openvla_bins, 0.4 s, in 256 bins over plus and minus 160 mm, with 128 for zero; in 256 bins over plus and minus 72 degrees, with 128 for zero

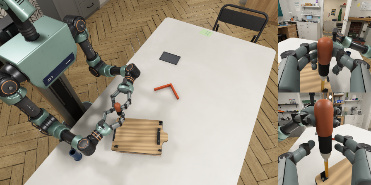R -114 109 995, 61 -68 41, 79 49 -37, 43, tips 0 -30 145, 12 29 146, -12 30 146. L -108 71 957, -31 83 -47, -95 -23 21, 27, tips 0 23 145, 12 -21 146, -12 -21 146. Base. Camera 1088, -5 -56 -83

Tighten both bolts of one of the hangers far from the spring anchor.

128 127 125 128 128 129 89 128 128 128 128 128 128 128 128 128 128 126 125 128 128 129 25 128 128 128 128 128 128 128 128 128 128 128 128
